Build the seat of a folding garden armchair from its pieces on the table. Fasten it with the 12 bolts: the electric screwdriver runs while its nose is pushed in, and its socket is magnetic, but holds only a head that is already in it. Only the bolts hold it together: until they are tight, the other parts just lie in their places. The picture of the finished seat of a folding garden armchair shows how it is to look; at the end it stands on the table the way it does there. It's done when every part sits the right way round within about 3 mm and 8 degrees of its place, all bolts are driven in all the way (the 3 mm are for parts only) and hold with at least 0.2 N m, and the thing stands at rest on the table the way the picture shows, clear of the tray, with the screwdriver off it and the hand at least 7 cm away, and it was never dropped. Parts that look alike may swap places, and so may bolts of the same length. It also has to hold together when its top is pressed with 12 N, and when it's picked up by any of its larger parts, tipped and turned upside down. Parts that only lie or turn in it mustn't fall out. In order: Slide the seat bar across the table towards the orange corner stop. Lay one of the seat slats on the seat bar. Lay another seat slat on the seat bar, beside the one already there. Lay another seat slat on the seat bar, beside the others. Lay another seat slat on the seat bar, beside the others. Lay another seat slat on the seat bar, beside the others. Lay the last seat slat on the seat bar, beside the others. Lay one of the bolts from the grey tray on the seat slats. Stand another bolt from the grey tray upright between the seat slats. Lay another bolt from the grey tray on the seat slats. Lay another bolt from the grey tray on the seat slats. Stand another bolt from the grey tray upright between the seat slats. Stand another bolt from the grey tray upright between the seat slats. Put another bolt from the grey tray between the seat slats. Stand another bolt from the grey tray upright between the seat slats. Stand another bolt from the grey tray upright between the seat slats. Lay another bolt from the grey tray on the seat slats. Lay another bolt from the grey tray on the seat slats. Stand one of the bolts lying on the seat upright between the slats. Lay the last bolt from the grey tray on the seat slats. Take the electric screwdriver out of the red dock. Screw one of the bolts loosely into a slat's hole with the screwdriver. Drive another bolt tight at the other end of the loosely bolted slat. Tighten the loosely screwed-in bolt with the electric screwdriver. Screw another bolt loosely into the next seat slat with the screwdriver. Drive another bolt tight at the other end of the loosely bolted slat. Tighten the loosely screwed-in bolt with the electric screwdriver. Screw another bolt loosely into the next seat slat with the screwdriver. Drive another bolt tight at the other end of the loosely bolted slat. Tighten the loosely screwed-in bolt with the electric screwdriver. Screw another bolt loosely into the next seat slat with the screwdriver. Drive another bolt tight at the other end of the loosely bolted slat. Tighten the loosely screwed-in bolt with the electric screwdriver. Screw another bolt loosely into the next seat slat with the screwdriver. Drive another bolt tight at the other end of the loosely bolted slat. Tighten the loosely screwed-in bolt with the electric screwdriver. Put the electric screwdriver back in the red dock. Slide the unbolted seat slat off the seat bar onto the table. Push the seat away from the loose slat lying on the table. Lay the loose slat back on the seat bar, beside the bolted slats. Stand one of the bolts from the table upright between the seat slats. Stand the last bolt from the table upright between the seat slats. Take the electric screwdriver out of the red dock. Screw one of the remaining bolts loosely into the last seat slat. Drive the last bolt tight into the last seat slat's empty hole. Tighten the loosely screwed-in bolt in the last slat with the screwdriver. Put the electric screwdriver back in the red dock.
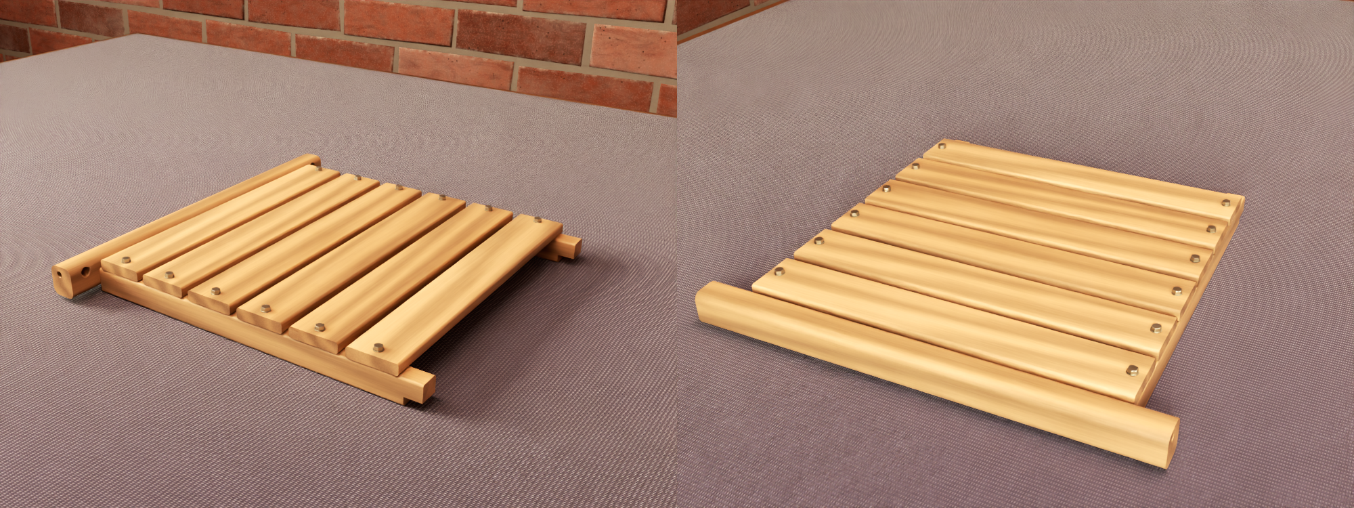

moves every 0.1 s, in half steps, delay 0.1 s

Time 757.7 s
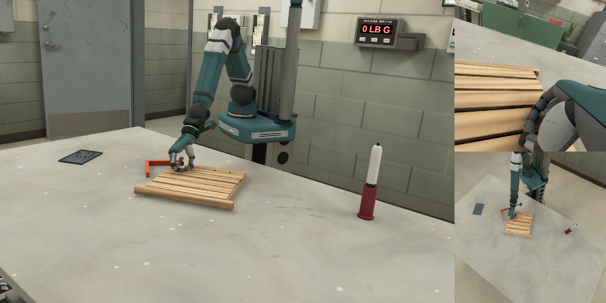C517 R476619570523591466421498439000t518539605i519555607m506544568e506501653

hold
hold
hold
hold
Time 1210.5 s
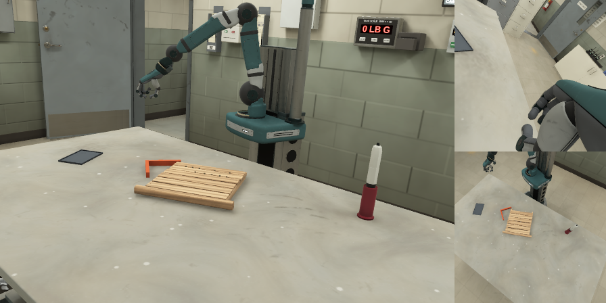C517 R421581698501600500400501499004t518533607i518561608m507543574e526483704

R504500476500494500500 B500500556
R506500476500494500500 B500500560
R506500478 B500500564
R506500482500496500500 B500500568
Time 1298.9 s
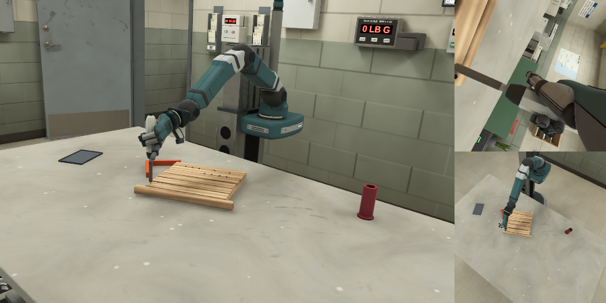C517 R440586537411536472526490404000t564597578i521532569m505534562e521524642

hold
hold
hold
hold
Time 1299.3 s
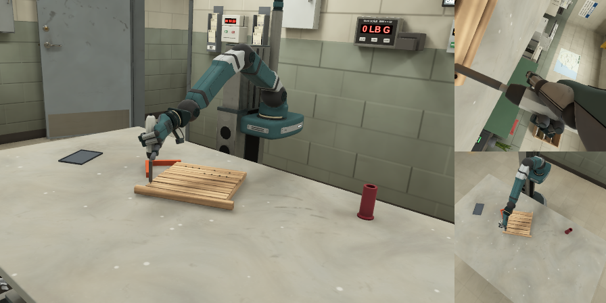C517 R440586536411536472526490404000t564597578i521532569m505534562e521524642

hold
R500508498
hold
R500508500
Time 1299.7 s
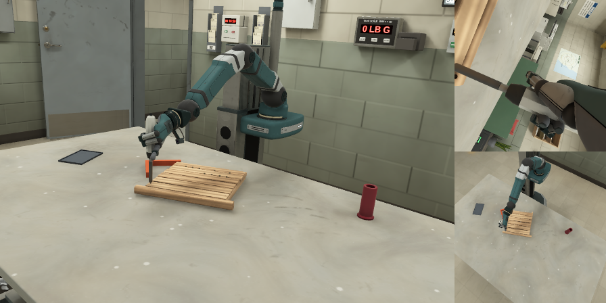C517 R440586536411536472526491404000t564597578i521532569m505534562e521524642

hold
hold
R500508500
hold
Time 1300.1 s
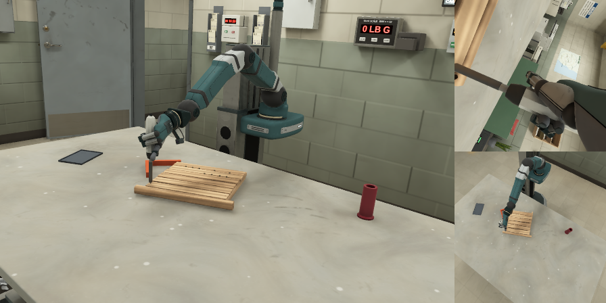C517 R440586536411536472526491404000t564597578i521532569m505534562e521524642

R500508500
R500508500
hold
R500508500
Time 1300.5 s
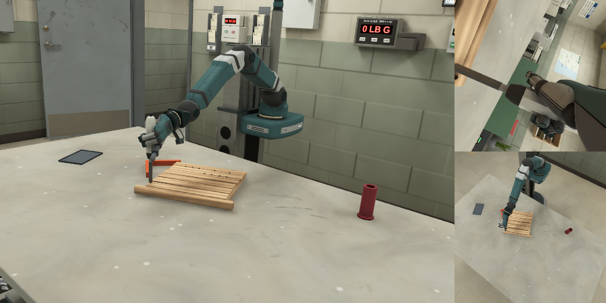C517 R440586536411536472526491404000t564597578i521532569m505534562e521524642

hold
hold
R500508502
hold
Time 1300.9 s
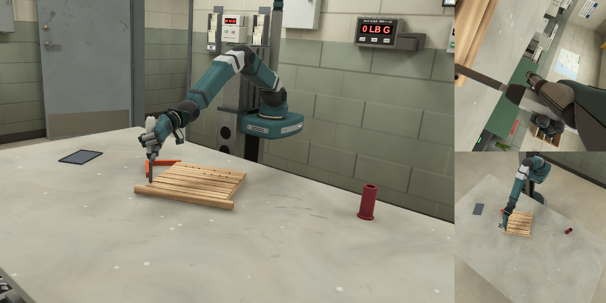C517 R440586536411536472526491404000t564597578i521532569m505534562e521524642

R500504500
R500500500
R500498502
R500498502
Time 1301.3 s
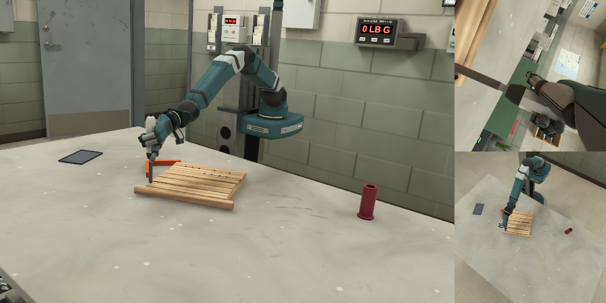C517 R440586536411536472526491404000t564597578i521532569m505534562e522524642

hold
R500500500
hold
hold
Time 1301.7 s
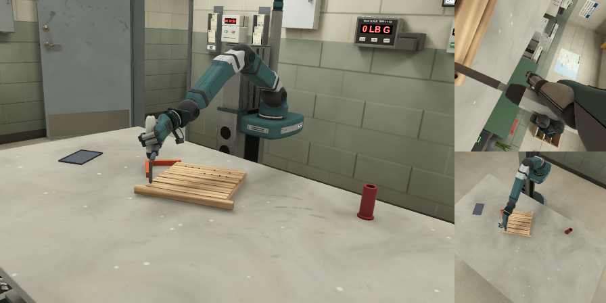C517 R440586536411536472526491404000t564597578i521532569m505534562e521524642

hold
hold
hold
hold
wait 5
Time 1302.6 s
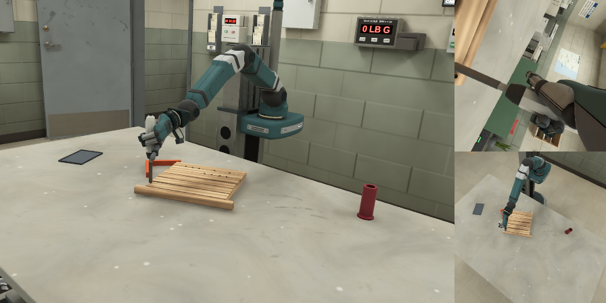C517 R440586536411536472526491404000t564597578i521532569m505534562e521524642

hold
hold
hold
hold
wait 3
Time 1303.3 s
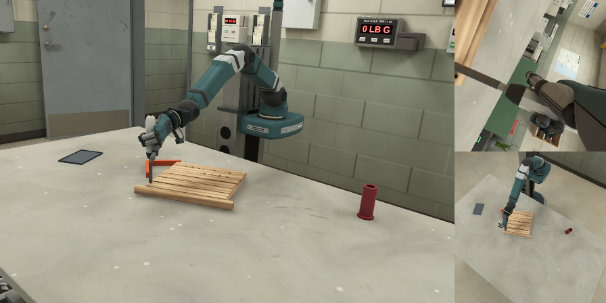C517 R440586536411536472526491404000t564597578i521532569m505534562e521524642

hold
hold
hold
hold
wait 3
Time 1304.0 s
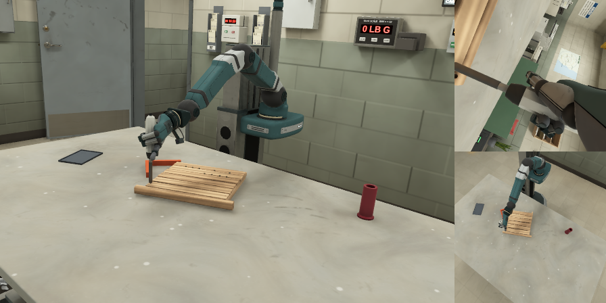C517 R440586536411536472526491404000t564597578i521532569m505534562e521524642

hold
hold
hold
hold
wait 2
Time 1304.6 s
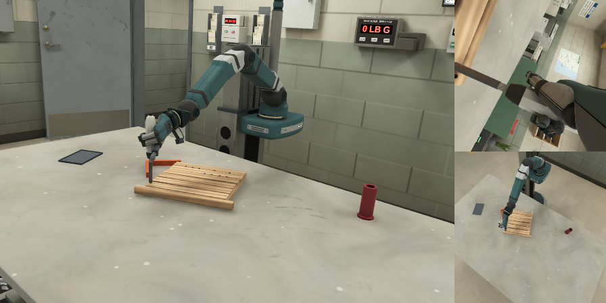C517 R440586536411536472526491404000t564597578i521532569m505534562e521524642

hold
hold
hold
hold
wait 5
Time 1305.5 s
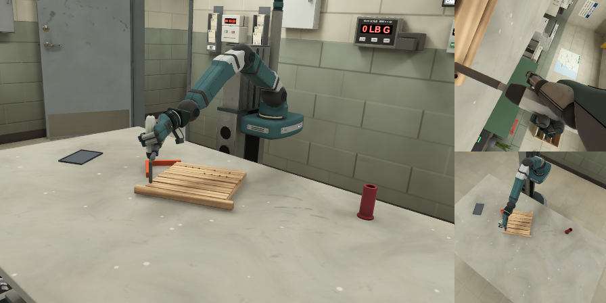C517 R440586536411536472526491404000t564597578i521532569m505534562e521524642

hold
hold
hold
hold
hold
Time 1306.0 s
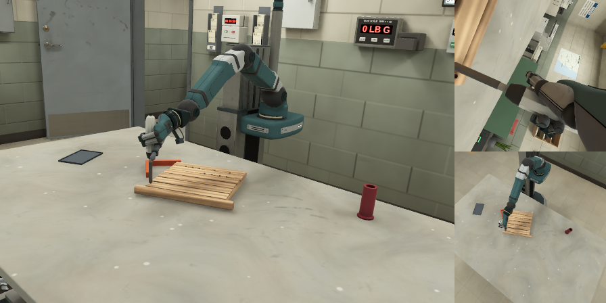C517 R440586536411536472526491404000t564597578i521532569m505534562e521524642

hold
hold
hold
hold
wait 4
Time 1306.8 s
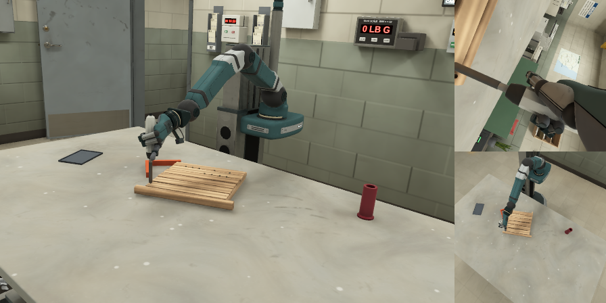C517 R440586536411536472526491404000t564597578i521532569m505534562e521524642

hold
hold
hold
hold
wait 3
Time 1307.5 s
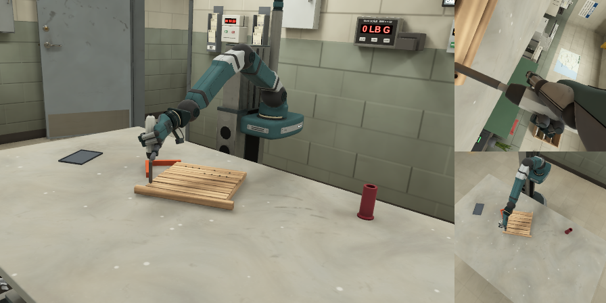C517 R440586536411536472526491404000t564597578i521532569m505534562e521524642

hold
hold
hold
hold
hold
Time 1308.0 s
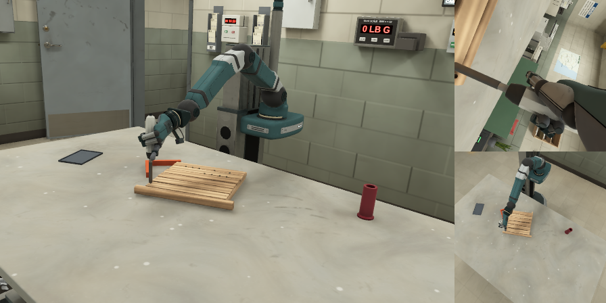C517 R440586536411536472526491404000t564597578i521532569m505534562e521524642

hold
hold
hold
hold
hold
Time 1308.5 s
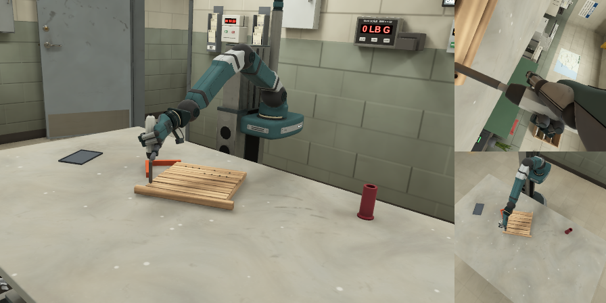C517 R440586536411536472526491404000t564597578i521532569m505534562e521524642

hold
hold
hold
hold
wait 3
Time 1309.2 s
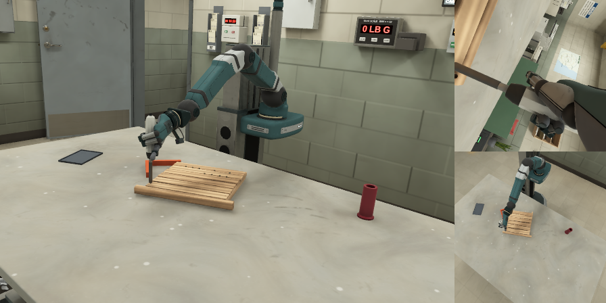C517 R440586536411536472526491404000t564597578i521532569m505534562e521524642

hold
hold
hold
hold
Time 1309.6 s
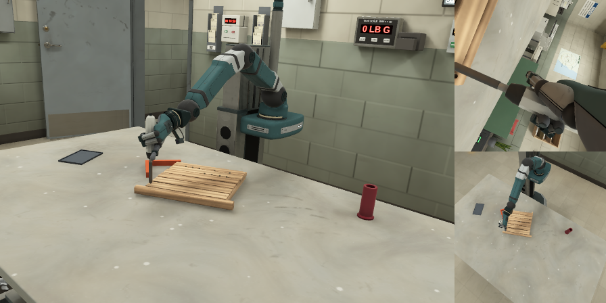C517 R440586536411536472526491404000t564597578i521532569m505534562e521524642

hold
hold
hold
hold
hold
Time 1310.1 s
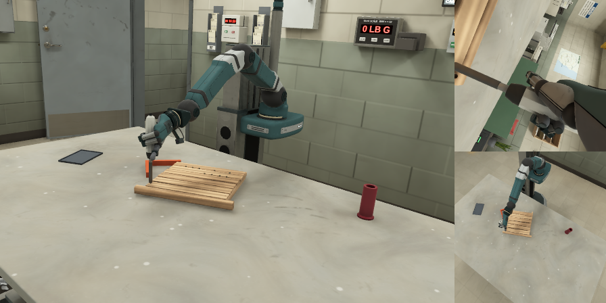C517 R440586536411536472526491404000t564597578i521532569m505534562e521524642

R506500492506496504500
R514502480516492510500
R522502470524488516500
R526504466528484518500
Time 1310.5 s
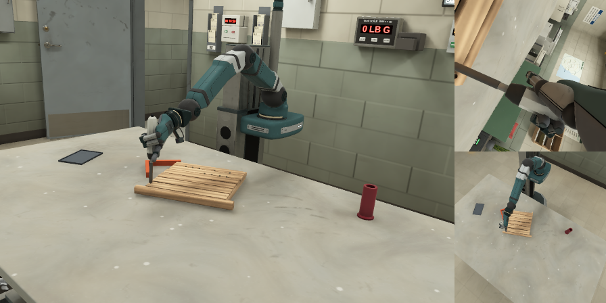C517 R442586534410533471530499405000t564597578i521532569m505534562e522525642

R528504464528484520500
R530506464530482518500
R530510464530482516500
R528512466530482516500
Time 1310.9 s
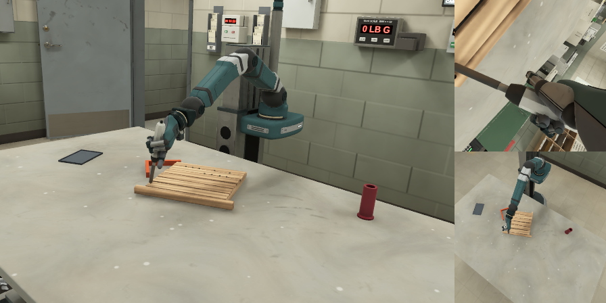C517 R448587525410527466540525412000t564597578i521532569m505534562e524528637

R526514468530482514500
R524516470530482512500
R518506480522486508500
R510484494508494502500
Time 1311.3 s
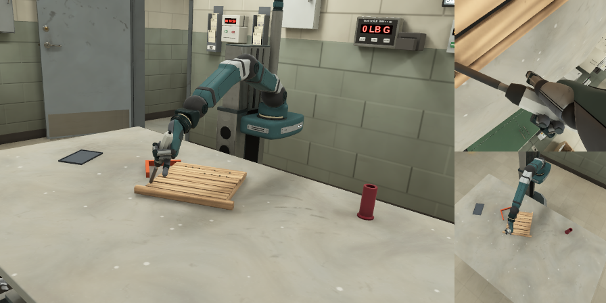C517 R452589520412526461547545424000t564597578i521532568m505534562e525533634

R502464510492504496500
R498460526480512490500
R504466538474514486500
R520474544474512486500
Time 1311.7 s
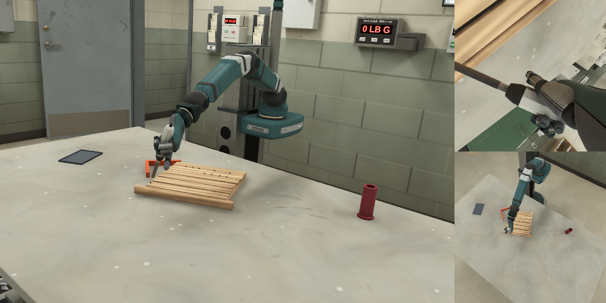C517 R453583524411527464544535417000t564596578i521532568m505534562e527526638

R542480548476508486500
R562488550482504488500
R574494550486500488500
R578496546486498488500
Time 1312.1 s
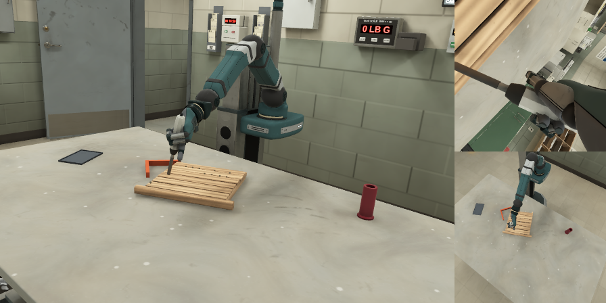C517 R464581534412529463544519412000t564596578i521532568m505534562e533512645

R578496546486498488500
R576496548488498488500
R576494550488498488500
R574494550488498488500
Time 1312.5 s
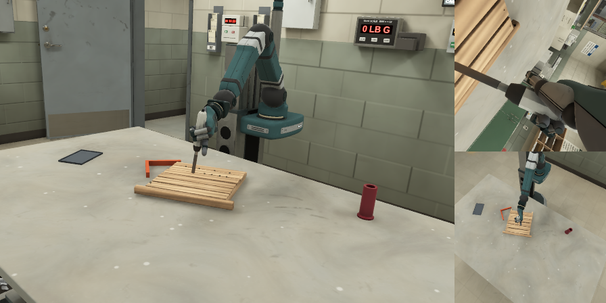C517 R479580543414532459545508411000t564596578i521532568m505534562e538505651

R574494548488498488500
R574496548488496486500
R568502542488496488500
R552510532492496490500
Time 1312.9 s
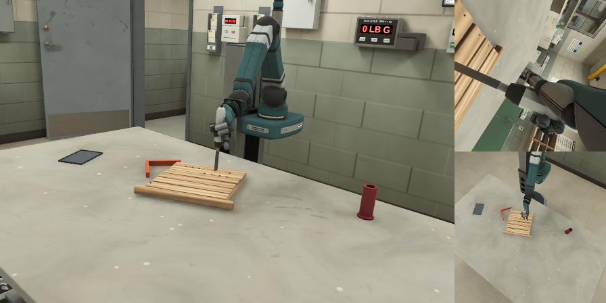C517 R494579553418535454547495412000t564596578i521532568m505534562e545497658

R532514518496498494500
R514512508
R504508500
R500508498
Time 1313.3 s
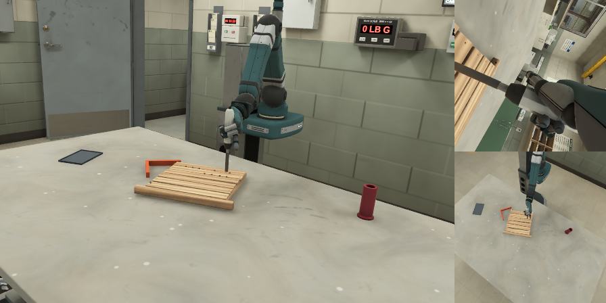C517 R500582556420536452548491413000t564596578i521532568m505534562e547495660

R500506498
R500504500
hold
R502500502
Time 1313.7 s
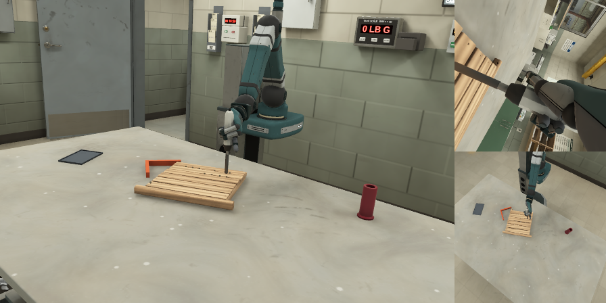C517 R500583556420536452548491413000t564596578i521532568m505534562e547496659

hold
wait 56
R502502498
R502504498
R502504498
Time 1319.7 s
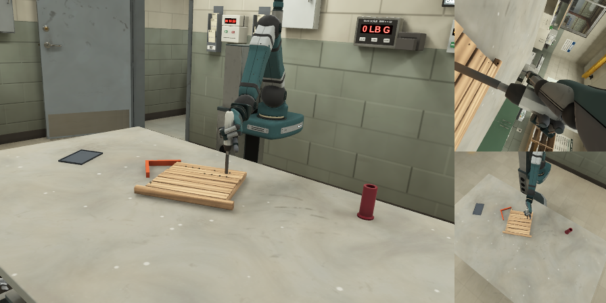C517 R500584556420536452548491413000t564596578i521532568m505534562e547496659

R502502500
R502502500
R502502500
R502504500
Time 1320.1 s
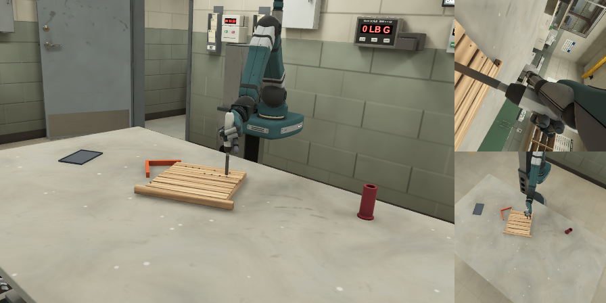C517 R500585556420536452549491413000t564596578i521532568m505534562e546497658

R502504502
R502504502
R502502502500500498500
hold
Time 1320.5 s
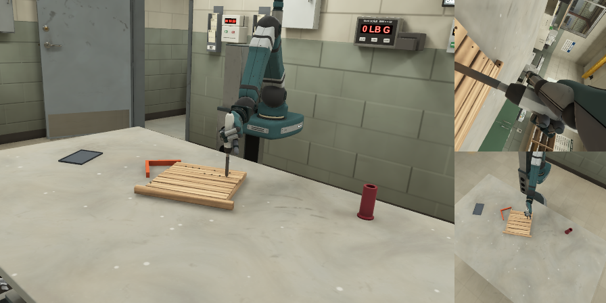C517 R500585556420536452549491413000t564596578i521532568m505534562e546497658

R502500500
R502500500500500500500
hold
hold
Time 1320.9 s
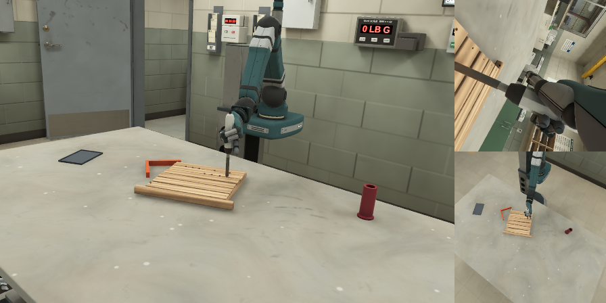C517 R500586556420536452549491413000t564596578i521532568m505534562e546497658

hold
R500498500
hold
hold
R500498500
hold
hold
hold
hold
hold
R500500502
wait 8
R502498500
hold
hold
hold
hold
hold
hold
R500500500
R500502502
